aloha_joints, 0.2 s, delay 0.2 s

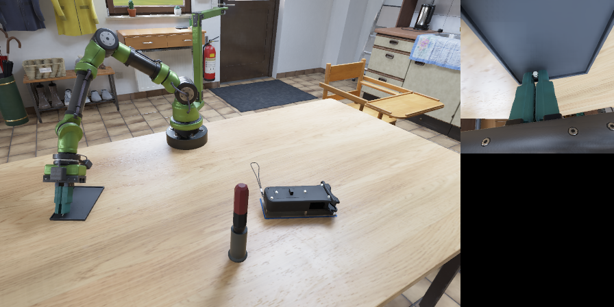R joints -33 -51 -138 101 -17 12 -40, -150 -519 21, 17 -59 -79, 96 28 1, 6. Camera 453 -982 584, -22 83 -52, 96 28 3
[-0.583, -0.882, -2.413, 1.770, -0.299, 0.204, -0.706, 0.07]

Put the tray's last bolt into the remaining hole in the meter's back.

[-0.579, -0.869, -2.406, 1.774, -0.298, 0.215, -0.705, 0.00]
